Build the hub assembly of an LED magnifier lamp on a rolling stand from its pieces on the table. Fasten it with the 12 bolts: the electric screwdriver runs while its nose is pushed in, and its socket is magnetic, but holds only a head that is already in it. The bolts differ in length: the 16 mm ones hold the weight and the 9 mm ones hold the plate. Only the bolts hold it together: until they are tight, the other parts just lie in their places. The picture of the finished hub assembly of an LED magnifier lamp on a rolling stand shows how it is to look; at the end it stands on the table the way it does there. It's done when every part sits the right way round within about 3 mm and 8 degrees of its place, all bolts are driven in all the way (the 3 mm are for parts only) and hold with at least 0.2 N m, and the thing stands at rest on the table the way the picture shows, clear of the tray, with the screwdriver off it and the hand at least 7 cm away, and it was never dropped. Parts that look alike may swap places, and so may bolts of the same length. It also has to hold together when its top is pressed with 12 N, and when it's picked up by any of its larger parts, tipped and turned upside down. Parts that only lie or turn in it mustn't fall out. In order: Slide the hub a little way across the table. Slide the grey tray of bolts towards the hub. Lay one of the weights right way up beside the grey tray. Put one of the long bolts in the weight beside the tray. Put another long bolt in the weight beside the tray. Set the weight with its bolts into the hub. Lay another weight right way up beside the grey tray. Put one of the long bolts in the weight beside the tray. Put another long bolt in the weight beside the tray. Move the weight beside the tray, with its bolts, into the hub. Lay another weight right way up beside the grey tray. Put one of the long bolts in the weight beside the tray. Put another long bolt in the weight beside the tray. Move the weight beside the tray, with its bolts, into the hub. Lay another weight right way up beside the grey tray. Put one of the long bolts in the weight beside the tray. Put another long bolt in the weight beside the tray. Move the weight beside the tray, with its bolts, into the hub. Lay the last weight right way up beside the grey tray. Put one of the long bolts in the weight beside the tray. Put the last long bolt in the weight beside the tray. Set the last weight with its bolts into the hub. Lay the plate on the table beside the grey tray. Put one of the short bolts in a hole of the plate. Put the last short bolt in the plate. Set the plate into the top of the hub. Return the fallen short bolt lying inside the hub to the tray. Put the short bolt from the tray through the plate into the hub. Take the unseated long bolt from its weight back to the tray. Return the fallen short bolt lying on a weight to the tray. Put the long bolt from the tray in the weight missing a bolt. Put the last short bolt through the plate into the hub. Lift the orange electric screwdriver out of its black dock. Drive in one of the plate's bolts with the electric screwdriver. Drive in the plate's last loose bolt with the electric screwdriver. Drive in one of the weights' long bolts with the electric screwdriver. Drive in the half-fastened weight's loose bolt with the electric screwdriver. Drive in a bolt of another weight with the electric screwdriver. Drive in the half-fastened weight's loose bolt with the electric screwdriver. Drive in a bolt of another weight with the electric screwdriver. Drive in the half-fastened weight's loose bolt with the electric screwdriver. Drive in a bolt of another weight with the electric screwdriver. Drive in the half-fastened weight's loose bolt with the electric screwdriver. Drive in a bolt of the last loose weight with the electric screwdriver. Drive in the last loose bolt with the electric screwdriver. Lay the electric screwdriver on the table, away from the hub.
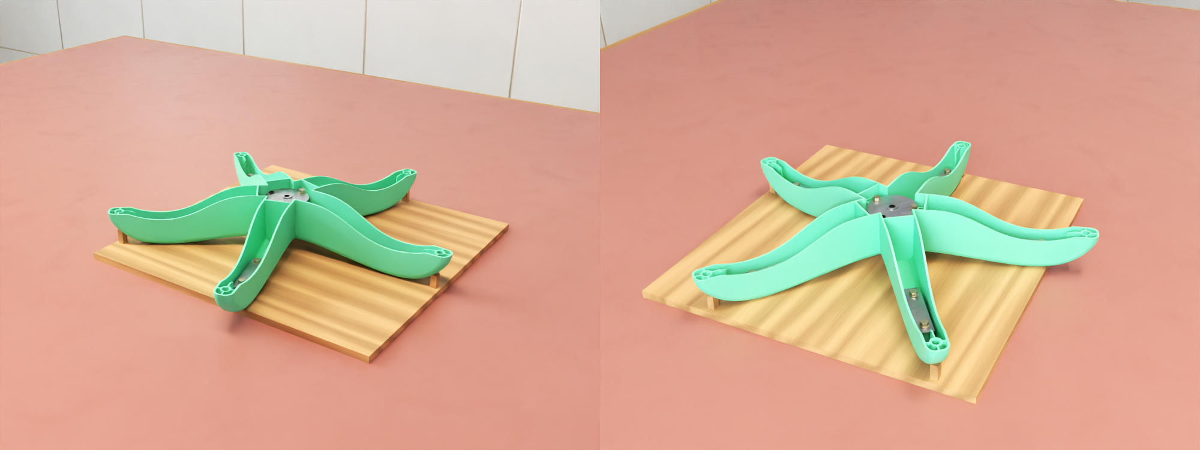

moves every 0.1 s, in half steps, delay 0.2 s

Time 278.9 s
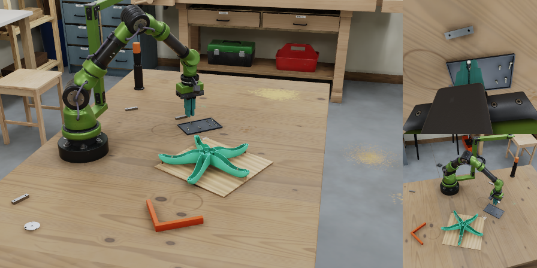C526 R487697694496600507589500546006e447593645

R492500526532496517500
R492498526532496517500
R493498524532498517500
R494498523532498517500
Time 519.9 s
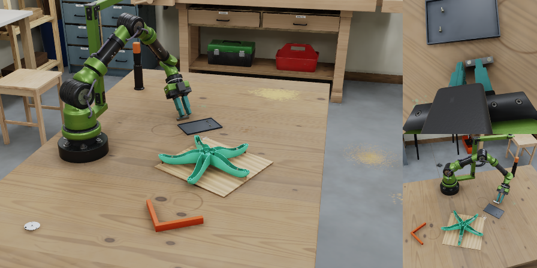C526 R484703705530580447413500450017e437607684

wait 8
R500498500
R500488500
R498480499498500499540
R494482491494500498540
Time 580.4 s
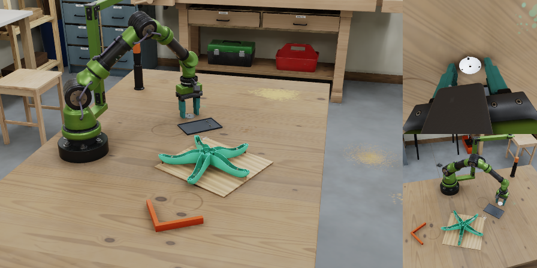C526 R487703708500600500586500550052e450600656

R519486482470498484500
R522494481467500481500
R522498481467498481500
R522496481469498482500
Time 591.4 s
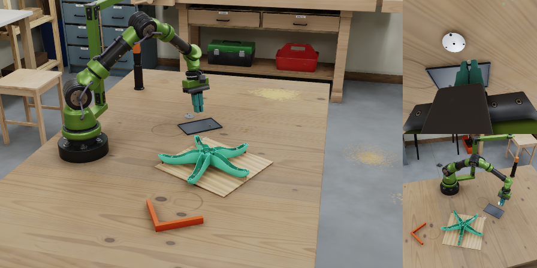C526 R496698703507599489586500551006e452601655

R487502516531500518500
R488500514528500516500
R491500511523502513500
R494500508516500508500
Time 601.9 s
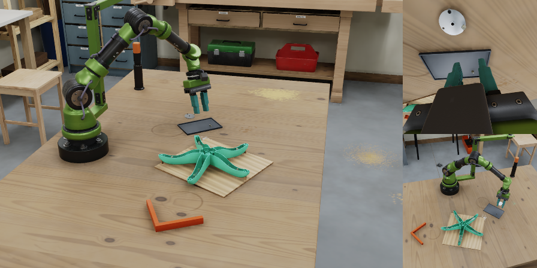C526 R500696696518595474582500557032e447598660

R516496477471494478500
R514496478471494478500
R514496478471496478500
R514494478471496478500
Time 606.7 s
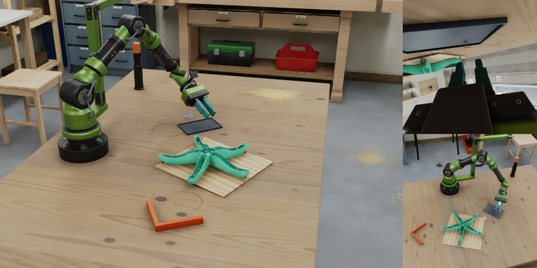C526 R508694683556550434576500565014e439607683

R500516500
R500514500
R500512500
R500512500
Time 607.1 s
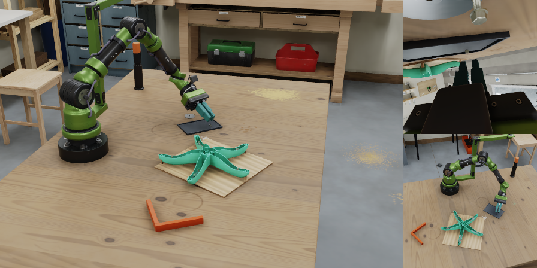C526 R508698683557550435575500566010e440610684

R500512500
R500510500
R500508500
R500508500
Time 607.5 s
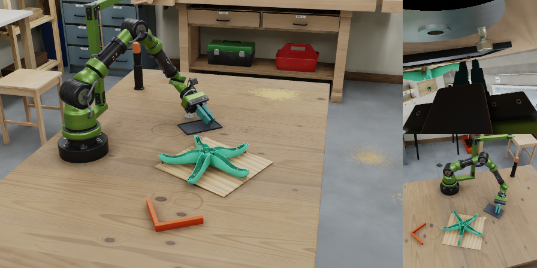C526 R508700683557550435575500566010e441611685

R500508500
hold
R500502500500500500490
hold
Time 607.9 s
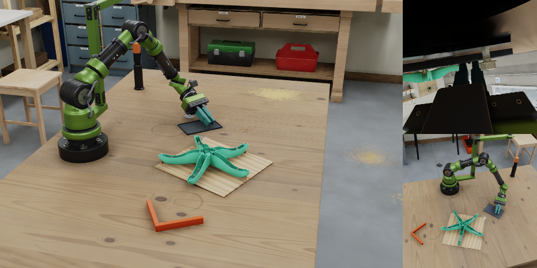C526 R508702683557550435575500566010e441613685

hold
hold
hold
hold
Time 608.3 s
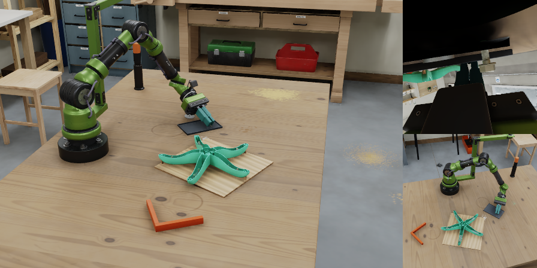C526 R508702683557550435575500566006e441613685

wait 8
R500490500
R500466500
R495458504506502506500
R488470511517504514500
R481486514524504518500
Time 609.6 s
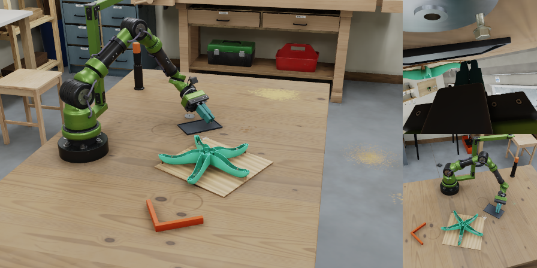C526 R508698683557551435575500566006e440610684

R479498517526506522500
R478506519528506523500
R478508519528506523500
R478508519529504522500
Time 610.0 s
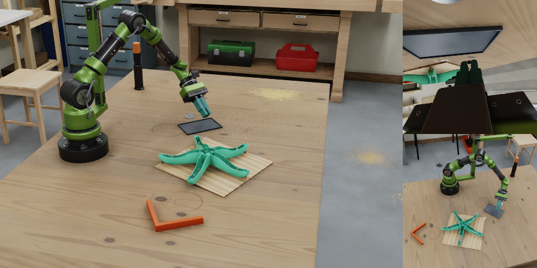C526 R504695686545569444578500563006e440603677

R478506519529504522500
R477506520529506522500
R477506520529506522500
R477504520530506520500
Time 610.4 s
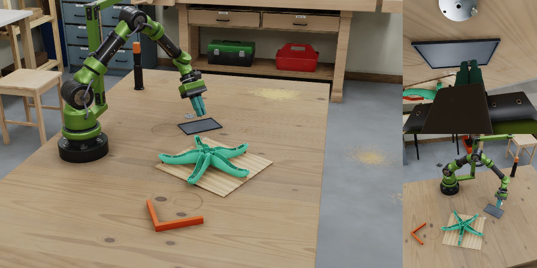C526 R499697690530586460580500560006e442598668

R477504520530506520500
R478504522530506520500
R478504522530504520500
R478502522530504520500
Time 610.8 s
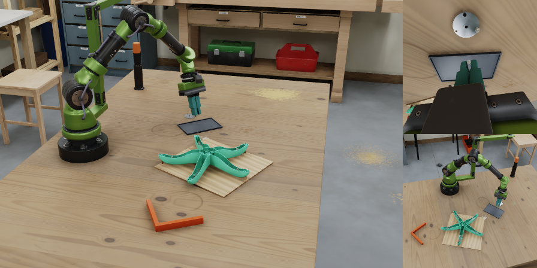C526 R494698695515597479583500556006e444596660

R477502520530506520500
R477502520530506520500
R478502522531504518500
R481500521528504516500
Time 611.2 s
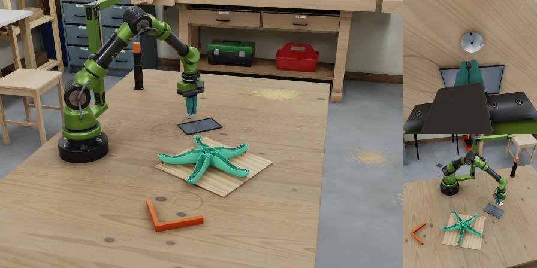C526 R488698701497600504585500552006e448596649

R484500516520504513500
R491500511513502509500
hold
hold
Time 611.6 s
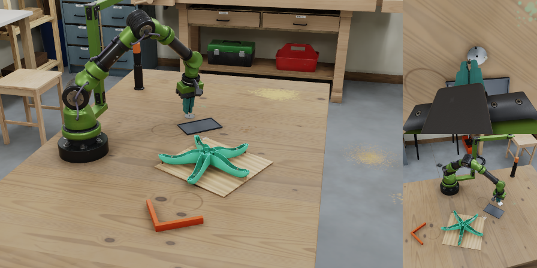C526 R485698704488597521586500550006e451598643

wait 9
R501502498
R503514495
R504524491500498500500
R503522492
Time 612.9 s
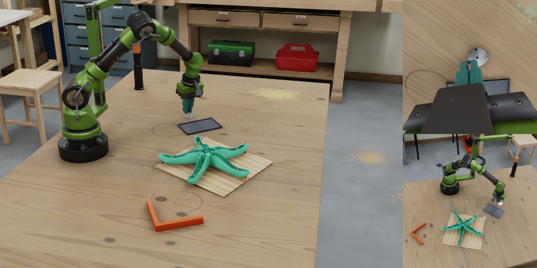C526 R485698704488597521586500550006e452598642

R501514498
R500510500
R500508500
R500506500
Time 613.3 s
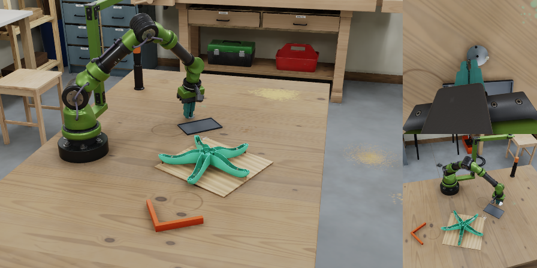C526 R486703703488597521586500551006e454600642

R500504500
hold
R500502500
hold
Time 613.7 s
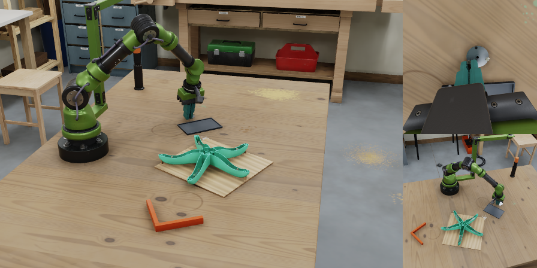C526 R486704703488597521586500551006e454600642

hold
hold
R500500500500500500514
R500500500500500500507
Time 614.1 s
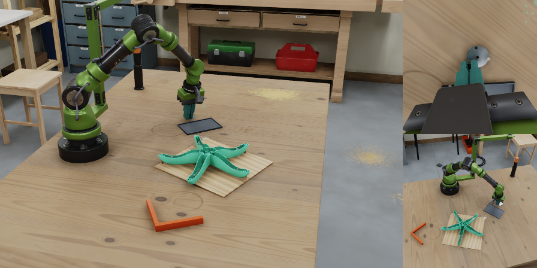C526 R486704703488597521586500551006e454601643

hold
hold
hold
hold
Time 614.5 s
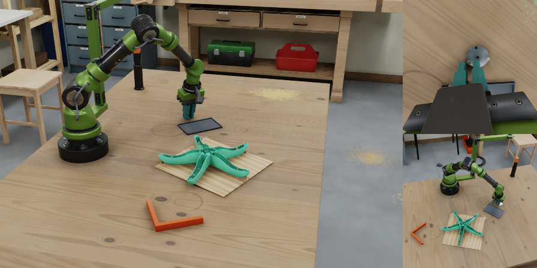C526 R486704703488597521586500551013e454601643

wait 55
R500496500
R500486500
R499480502
R501478503
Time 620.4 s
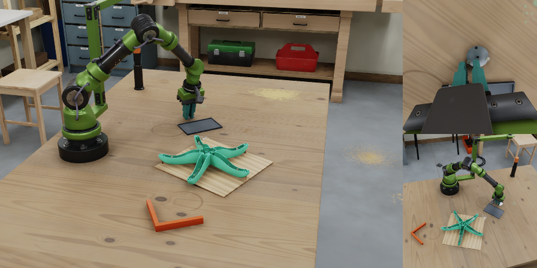C526 R486703703488597521586500551013e454600642

R501482506497500498493
R501490513493500496500
R502498518492500494500
R504500519492500494500
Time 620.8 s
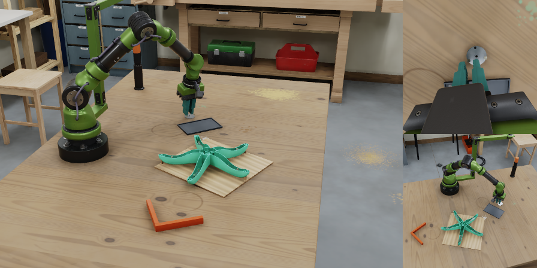C526 R486699704489598519586500551013e452598644

R502500518491500496500
R502500518489500495500
R503502514492500494500
hold
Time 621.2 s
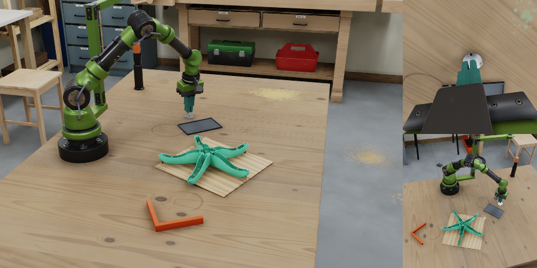C526 R486699708492599513586500551002e451598649

hold
R500500500
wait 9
R502506497
R506516492
R506518492
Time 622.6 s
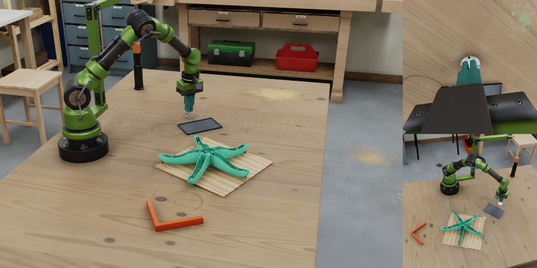C526 R487699709494599510586500551002e451599652

R503516495
R501514498
R500512500
R499508502
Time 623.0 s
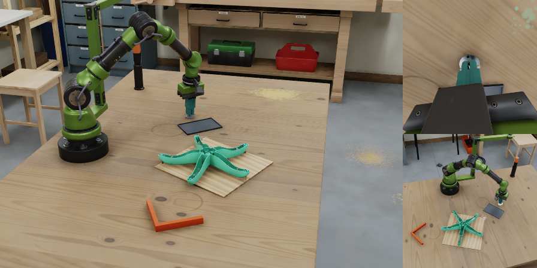C526 R487703708494599510586500551002e452601652

R499502502500500500511
R500500500
hold
hold
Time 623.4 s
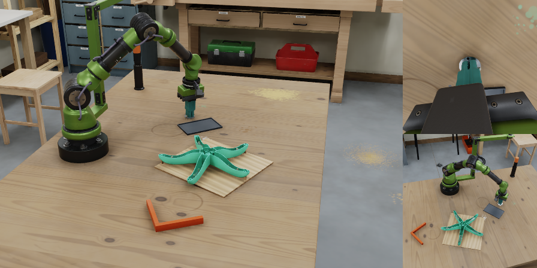C526 R487705708494599510586500551002e453601652

hold
hold
hold
hold
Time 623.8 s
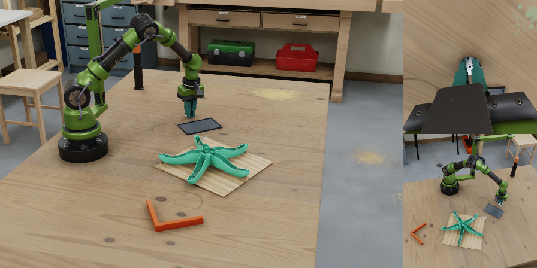C526 R487705708494599510586500551011e453601652

hold
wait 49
R500494500
R500476500
R501454498
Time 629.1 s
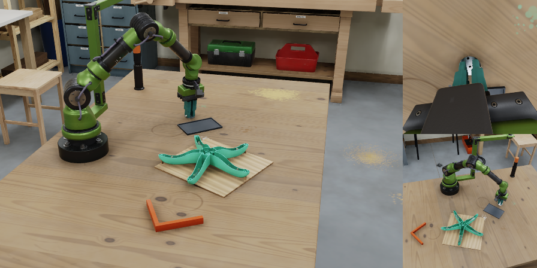C526 R487705708494599510586500551011e453601652

R504440486
R508434470500498500500
R511438447498494499500
R516448429498492499500
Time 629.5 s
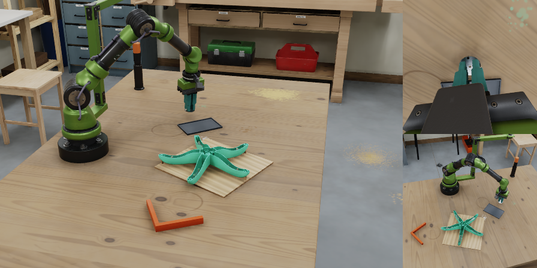C526 R488696707494599510586500551011e449597650

R520464417497492501500
R521480411496492499500
R521492408497490498500
R519498407497490498500
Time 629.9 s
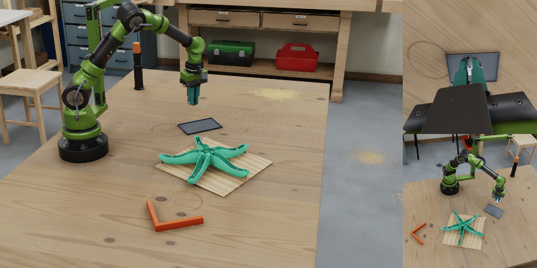C526 R491684692495599509583500555011e443590641

R517500406497492498500
R518502404497492498500
R517500406497490498500
R515500406497490498500
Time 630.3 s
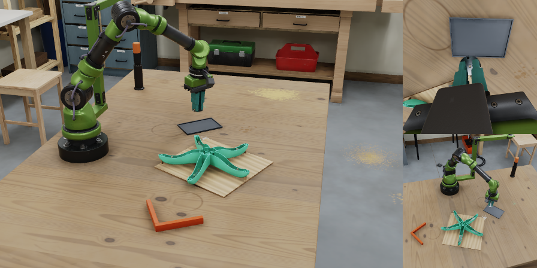C526 R496683669496600506579499562011e439587630

R513500405498490499500
R514500404498492499500
R513500405497492498500
R511500404497490498500
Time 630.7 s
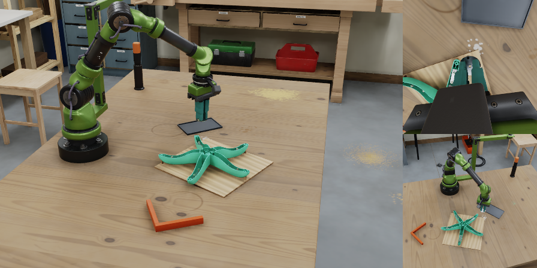C526 R499683651497600504574499567011e438587625

R510500406497490498500
R507502406497492498500
R507504406497492498500
R507506411497492498500
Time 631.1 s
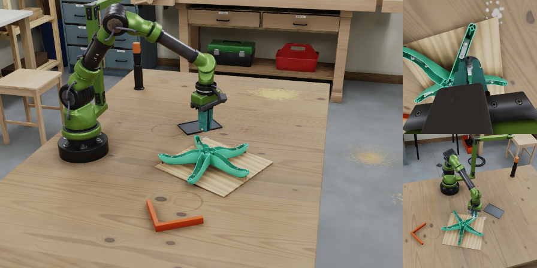C526 R502683629498600502569499572012e436587618

R505508428498492499500
R503508449498494499500
R501504474
hold
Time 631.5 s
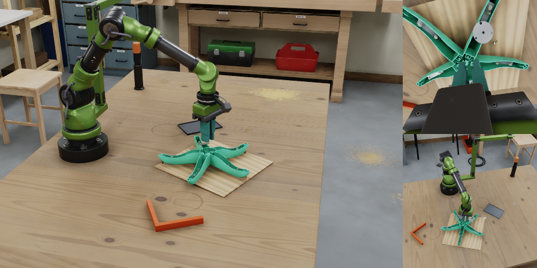C526 R503685611500600501565500576013e435589611

hold
hold
hold
hold
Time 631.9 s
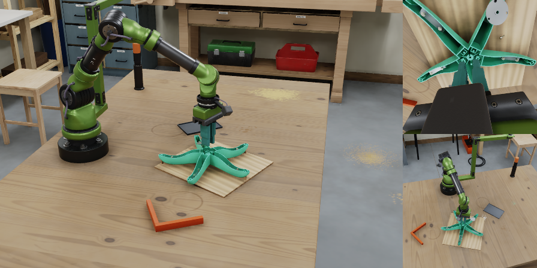C526 R503685607500600500564500577013e435590610

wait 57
R499498504498504499540
R498496518496512495540
R495492533491520492540
R490488544488526489540
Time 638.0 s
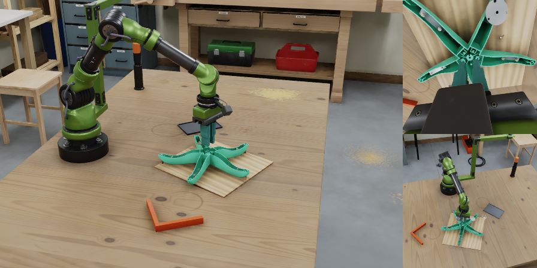C526 R503685608501600499566500575013e435589611

R488484550486530488540
R489484553484532487540
R489484553483532489535
R487484552482532491500
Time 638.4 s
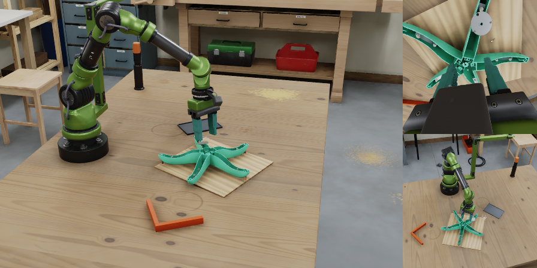C526 R501682618508599489580500560066e430583622

R486484550482532491500
R486484550483532493500
R487486544484530494500
R491488535486524496500
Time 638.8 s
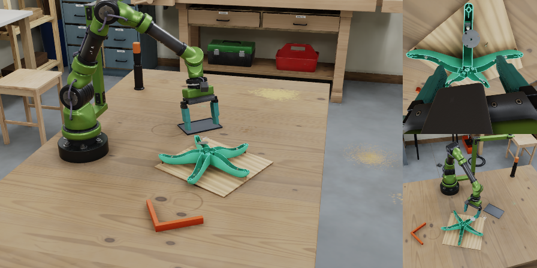C526 R498678629511596473592500539094e428581631

R493492524492516497500
R497496512
R499500502500502500500
R500500500
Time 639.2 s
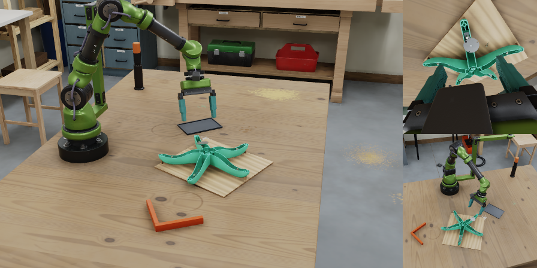C526 R497676636509593464597500525094e429581635

hold
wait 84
R504502491496500499500
R514510468489500498500
R522516452488500497500
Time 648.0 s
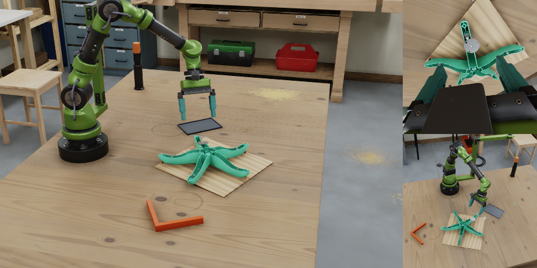C526 R496676636509593464597500524094e429581635

R526518443485500497500
R527516441483500496500
R524514446484500494500
R517510461488500497500
